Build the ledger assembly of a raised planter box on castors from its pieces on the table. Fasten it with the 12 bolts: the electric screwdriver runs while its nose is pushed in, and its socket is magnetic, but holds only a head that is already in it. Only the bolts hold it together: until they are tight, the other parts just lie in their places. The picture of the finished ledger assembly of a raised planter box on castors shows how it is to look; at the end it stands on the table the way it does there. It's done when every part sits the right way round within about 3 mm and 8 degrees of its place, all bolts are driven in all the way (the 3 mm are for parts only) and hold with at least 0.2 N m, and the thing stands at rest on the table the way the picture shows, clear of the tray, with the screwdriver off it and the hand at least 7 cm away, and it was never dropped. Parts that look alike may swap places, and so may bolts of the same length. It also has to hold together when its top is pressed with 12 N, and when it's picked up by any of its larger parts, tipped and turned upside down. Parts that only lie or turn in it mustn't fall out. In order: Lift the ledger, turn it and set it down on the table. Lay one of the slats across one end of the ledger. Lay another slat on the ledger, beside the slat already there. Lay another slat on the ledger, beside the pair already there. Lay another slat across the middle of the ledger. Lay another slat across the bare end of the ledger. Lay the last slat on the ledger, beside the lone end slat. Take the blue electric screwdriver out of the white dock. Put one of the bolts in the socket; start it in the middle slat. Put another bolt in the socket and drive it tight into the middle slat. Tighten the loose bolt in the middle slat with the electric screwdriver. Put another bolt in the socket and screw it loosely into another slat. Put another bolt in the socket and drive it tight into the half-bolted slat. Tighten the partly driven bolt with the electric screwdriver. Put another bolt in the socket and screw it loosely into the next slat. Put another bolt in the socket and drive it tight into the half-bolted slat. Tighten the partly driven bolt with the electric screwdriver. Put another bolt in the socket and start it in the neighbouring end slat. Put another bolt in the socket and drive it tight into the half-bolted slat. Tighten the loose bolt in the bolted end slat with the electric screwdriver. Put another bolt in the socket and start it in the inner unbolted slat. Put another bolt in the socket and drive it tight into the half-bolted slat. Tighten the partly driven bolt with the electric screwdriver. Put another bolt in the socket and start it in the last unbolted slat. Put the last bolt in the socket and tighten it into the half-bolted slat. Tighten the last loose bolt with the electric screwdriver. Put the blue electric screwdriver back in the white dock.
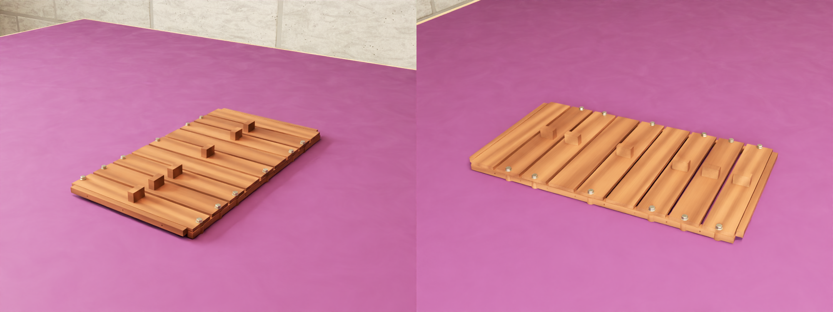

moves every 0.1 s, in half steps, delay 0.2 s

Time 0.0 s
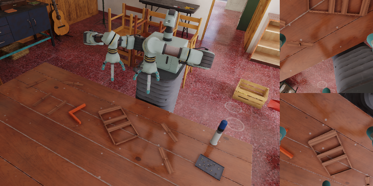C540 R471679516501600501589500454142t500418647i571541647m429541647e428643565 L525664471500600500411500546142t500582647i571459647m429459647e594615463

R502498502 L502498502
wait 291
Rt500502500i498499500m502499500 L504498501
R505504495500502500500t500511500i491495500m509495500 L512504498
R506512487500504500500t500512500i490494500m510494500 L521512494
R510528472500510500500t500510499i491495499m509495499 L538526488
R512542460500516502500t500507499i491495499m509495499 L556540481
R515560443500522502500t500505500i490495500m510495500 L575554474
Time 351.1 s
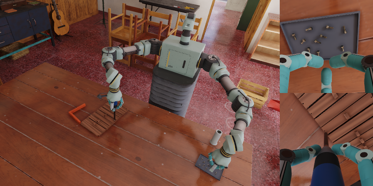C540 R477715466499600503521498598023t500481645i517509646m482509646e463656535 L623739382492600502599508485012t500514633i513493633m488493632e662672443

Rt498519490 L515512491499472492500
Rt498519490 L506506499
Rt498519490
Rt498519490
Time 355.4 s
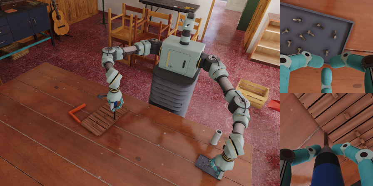C540 R477715466499600503521498598022t500481645i517509646m482509646e463656534 L628743378500600500599500515012t500514633i513493633m488493632e657673442

Rt498519490
Rt498519490
Rt498519490
Rt498519490
Rt498519490
Rt498519490
Rt498519490
Rt498519490
Rt498519490
Rt498519490i472486481
Rt498519490
Rt498519490
Rt498519490
Rt498519490
Rt498519490
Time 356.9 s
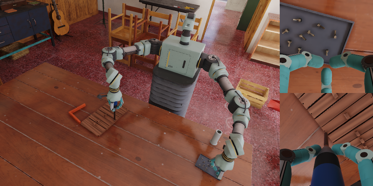C540 R477715466499600503521498598022t500481645i517509646m482509646e463656534 L628743378500600500599500515012t500514633i513493633m488493632e657673442

Rt498519490
Rt498519490
Rt498519490
Rt498519490
Rt498519490
Rt498519490
Rt498519490
Rt498519490
Rt498519490
Rt498519490
Rt498519490
Rt498519490
Rt498519490
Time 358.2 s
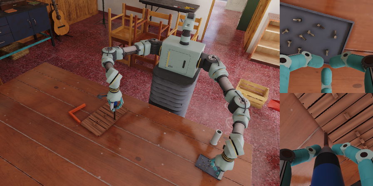C540 R477715466499600503521498598022t500481645i517509646m482509646e463656534 L628743378500600500599500515012t500514633i513493633m488493632e657673442

Rt498519490
Rt498519490
Rt498519490
Rt498519490
Rt498519490
Rt498519490
Rt498519490
Rt498519490
Rt498519490
Rt498519490
Rt498519490
Rt498519490
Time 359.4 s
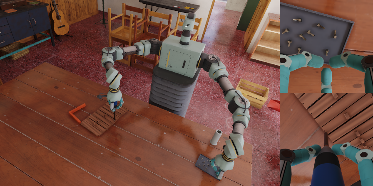C540 R477715466499600503521498598022t500481645i517509646m482509646e463656534 L628743378500600500599500515012t500514633i513493633m488493632e657673442

Rt498519490
Rt498519490
Rt498519490
Rt498519490
Rt498519490
Rt498519490
Rt498519490m530486481
Rt498519490
R500498500t498519490
R497500496t498519490
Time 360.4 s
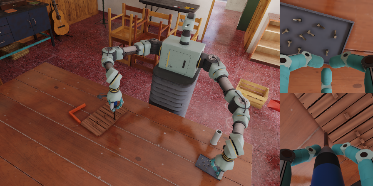C540 R477715466499600503521498598022t500481645i517509646m482509646e463656534 L628743378500600500599500515012t500514633i513493633m488493632e657673442

R495502495t498519490
Rt498519490
Rt498519490
R500496502t498519490
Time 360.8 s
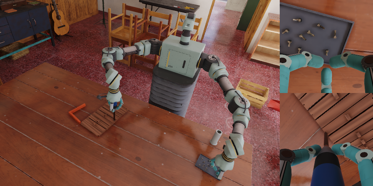C540 R477716465499600503521498598022t500481645i517509646m482509646e464657534 L628743378500600500599500515012t500514633i513493633m488493632e657673442

R500498502t498519490
R500500502t498519490
R500502502t498519490
R500502502t498519490
Rt498519490
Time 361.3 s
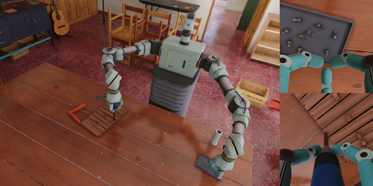C540 R476716465499600503521498598022t500481645i517509646m482509646e464657534 L628743378500600500599500515012t500514633i513493633m488493632e657673442

Rt498519490
Rt498519490
Rt498519490
Rt498519490
Rt498519490
Rt498519490
Rt498519490
Rt498519490
Rt498519491
Rt498519491
Rt498519491
Rt498519490
Rt498519490m529486481
Rt498519490
Rt498519490
Rt498519490
Rt498519490
Rt498519490
Rt498519490
Rt498519490
Rt498519490m530486481
Rt498519490
Rt498519490
Rt498519490
Rt498519490
Rt498519490
Rt498519490
Rt498519490
Rt498519490
Rt498519490
Rt498519490
Rt498519490
Rt498519490
Rt498519490
Rt498519490
Rt498519490
Rt498519490
Rt498519490
Rt498519490
Rt498519490
Rt498519490
Rt498519490
Rt498519490
Rt498519490i473486482
Rt498519490
Rt498519490
Rt498519490
Rt498519490
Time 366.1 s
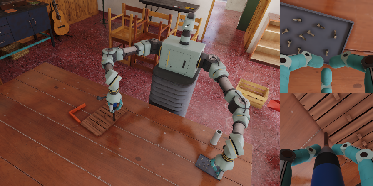C540 R476717465499600503521498598022t500481646i517509646m482509646e464657534 L628743378500600500599500515012t500514633i513493633m488493632e657673442

Rt498519490
Rt498519490
Rt498519490
Rt498519490
Rt498519490
Rt498519490
Rt498519490
Rt498519490
Rt498519490
Rt498519490
Rt498519490
Rt498519490
Rt498519490
Rt498519490
Rt498519490
Rt498519490
Rt498519490
Rt498519490
Rt498519490
Rt498519490
Rt498519490
Rt498519490
Rt498519490
Rt498519490
Rt498519490
Rt498519490
Rt498519490
Rt498519490
Rt498519490
R503496504t498519490
Rt498519490
R503496506t498519490
Rt498519490
Rt498519490
Rt498519490
R501496504t498519490
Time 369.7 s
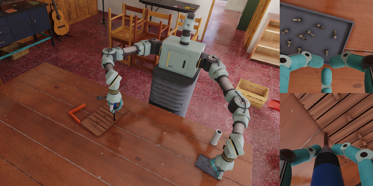C540 R477717465499600503521498598022t500481646i517509646m482509646e464658534 L628743378500600500599500515012t500514633i513493633m488493632e657673442

R501498504t498519490
R501502504t498519490
R500502502t498519490
R500502502t498519490
Rt498519489
Rt498519490
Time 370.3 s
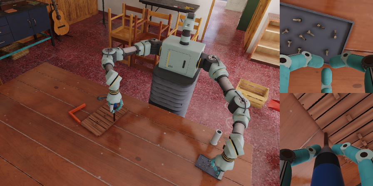C540 R477718465499600503521498598022t500481646i517509646m482509646e464658534 L628743378500600500599500515012t500514633i513493633m488493632e657673442

Rt498519490
Rt498519490
Rt498519490
Rt498519490
Rt498519490
Rt498519490
Rt498519490
Rt498519490
Rt498519490
Rt498519490
Rt498519490
Rt498519490
Rt498519490
Rt498519490
Rt498519490
Rt498519490
Rt498519490
Rt498519490
Rt498519490
Rt498519490
Rt498519490m530486480
Rt498519490
Rt498519490
Rt498519490m530486481
Rt498519490
Rt498519490
Rt498519490
Rt498519490
Rt498519490
Rt498519490
Rt498519490
Rt498519490
Rt498519490
Rt498519490
Rt498519490
Rt498519490
Rt498519490
Rt498519490i473487482
Rt498519490
Rt498519490
Rt498519490
Rt498519490
Rt498519490
Rt498519490
Rt498519490
Rt498519490
Rt498519490
Rt498519490
Rt498519490
Rt498519490
Rt498519490
Rt498519490
Rt498519490
Rt498519490
Rt498519490
Rt498519490
Rt498519490
Rt498519490
Rt498519490
Rt498519490
Rt498519490
Rt498519490
Rt498519490
Rt498519490
Rt498519490
Rt498519490
Rt498519490
Rt498519490
Rt498519490
Rt498519490
Rt498519490
Rt498519490
Rt498519490
Rt498519490
R501496504t498519490
Rt498519490
R500494502500476498500t498519490
R500494502500442498500t498519490
R502496502502410498500t498519490m530486480
R505496503500398500500t498519490m529486481e503492493
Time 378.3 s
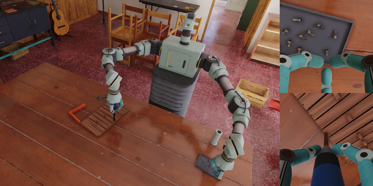C540 R477718465499600502519498598022t500482646i517510646m482509646e464658534 L628743378500600500599500515012t500514633i513493633m488493632e657673442

R505496503500394500500t498519490
R503496506500396498500t498519490m530486480
R499496504502444498500t498519490
R498496502500514498500t498519490
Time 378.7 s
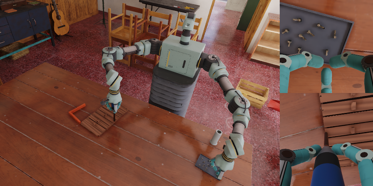C540 R477718465498600502464498593022t500482646i517510646m482509646e464656534 L628743378500600500599500515012t500514633i513493633m488493632e657673442

R498496500500574500500t498519490
R498496500500598500500t498519490
R500496502500556500500t498519490m529486481
R502496502500488500500t498519490
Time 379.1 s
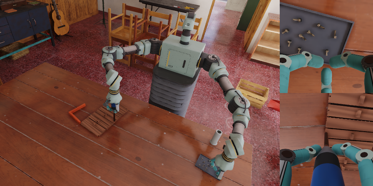C540 R477718465499600502456498590022t500482645i517510646m482509646e464656534 L628743378500600500599500515012t500514633i513493633m488493632e656673442

R505496503500452500500t498519490
R503496504500460500500t498519490m530485480
R501496504500508500500t498519490
R499496504500556500500t498519490
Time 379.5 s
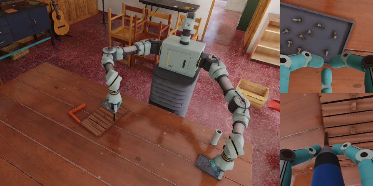C540 R477718465499600502466497594022t500482646i517510646m482509646e464656534 L628743378500600500599500515012t500514633i513493633m488493632e656673442

R499496504498588500500t498519490
R499496504498602500500t498519490m530486480
R499496504500580500500t498519490
R500496502500546500500t498519490
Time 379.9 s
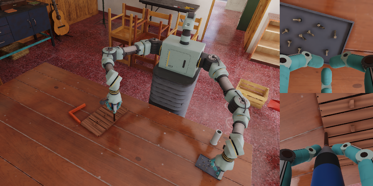C540 R477718465499600502486498599022t500482646i517510646m482509646e464657534 L628743378500600500599500515012t500514633i513493633m488493632e656673442

R500496502500516500500t498519490
Rt498519490
Rt498519490
Rt498519490
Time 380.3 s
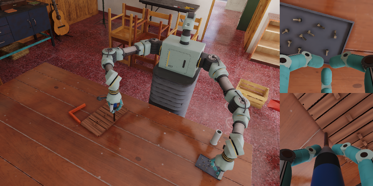C540 R477718465500600502521498598022t500482646i517510646m482509646e464658534 L628743378500600500599500515012t500514633i513493633m488493632e656673442

Rt498519490
Rt498519490
Rt498519490
Rt498519490
Rt498519490
Rt498519490
Rt498519490
Rt498519490
Rt498519490
Rt498519490
Rt498519490
Rt498519490
Rt498519490
Rt498519490
Rt498519490
Rt498519490
Rt498519490
Rt498519490
Rt498519490
Rt498519490
Rt498519490
Rt498519490
Rt498519490
Rt498519490
Rt498519490
Rt498519490
Rt498519490
Rt498519490
Rt498519490
Rt498519490
Rt498519490
Rt498519490
Rt498519490
Rt498519490
Rt498519490
Rt498519490
Rt498519490
Rt498519490
Rt498519490
Rt498519490
Rt498519490
Rt498519490
Rt498519490
Rt498519490
Rt498519490
Rt498519490
Rt498519490
Rt498519490
Rt498519490
Rt498519490
Rt498519490
Rt498519490
Rt498519490
Rt498519490
Rt498519490
Rt498519490
Rt498519490
Rt498519490
Rt498519490
Rt498519490
Rt498519490
Rt498519490
Rt498519490
Rt498519490
Rt498519490
Rt498519490
Rt498519490
Rt498519490
Rt498519490
Rt498519490
Rt498519490
R500498502t498519490
Rt498519490
Rt498519490
R500500502t498519490i473486483
Rt498519490
Rt498519490
Rt498518490
Rt498519490
Rt498519490
Rt498518490
Rt498518490
Rt498518490
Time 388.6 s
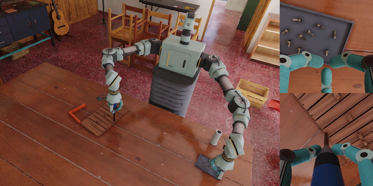C540 R477718465500600503521497598022t500482645i517510646m482509646e464658534 L628743378500600500599500515012t500514633i513493633m488493632e656673442

Rt498518490
Rt498518490
Rt498518490
Rt498518490
Rt498518490
Rt498518490
Rt498518490
Rt498518490
Rt498518490
Rt498518490
Rt498518490
Rt498518490
Rt498518490
Rt498518490
Rt498518490
Rt498518490
Rt498518490
Rt498518490
Rt498518490
Rt498518490
Rt498518490
Rt498518490
Rt498518490m530485480
Rt498518490
Rt498518490
Rt498518490
Rt498518490
Rt498518490
Rt498518490
Rt498518490
Rt498518490
Rt498518490
Rt498518490
Rt498518490
Rt498518490
Rt498518491i473487483
Rt498518491
Rt498518490
Rt498518490
Rt498518490
Rt498518490
Rt498518490
Rt498518490
Rt498518490
Rt498518490
Rt498518490
Rt498518491
Rt498518490
Rt498518490
Rt498518490
Rt498518491
Rt498518491
Rt498518490
Rt498518490
Rt498518491
Rt498518491
Rt498518491
Rt498518490
Rt498518491
Rt498518491
Rt498518491
Rt498518491
Rt498518491
Rt498518491
Rt498518491
Rt498518491
Rt498518491
Rt498518491
Rt498518491
R500502502t498518491
R500506502t498518491
R500510502t498518491
R500510502t498518491
R501510504t498518491
Rt498518490
